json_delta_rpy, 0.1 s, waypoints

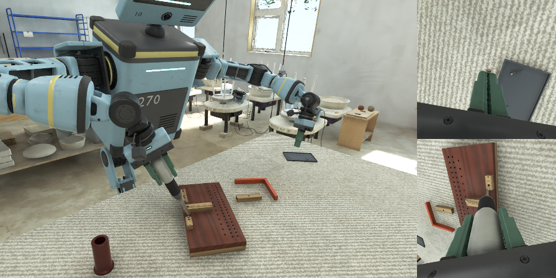R 418 -211 958, 17 39 -91, -38 -82 -42, 35. L 446 521 857, 0 -29 -96, -71 68 -21, 2. Base. Camera 907 -564 1303, -64 67 -37, 71 70 4

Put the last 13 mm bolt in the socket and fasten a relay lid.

{"right": {"position": {"x": -0.2, "y": 0.1, "z": 0.4}, "rotation": {"roll": -0.2, "pitch": 0.3, "yaw": -0.1}, "grip": 0.01}, "left": {"position": {"x": -6.5, "y": -55.3, "z": 6.5}, "rotation": {"roll": -7.9, "pitch": 2.5, "yaw": 4.6}, "grip": 0.00}, "base": {"forward": 0.0, "left": -0.3, "turn_left": 0.0}}
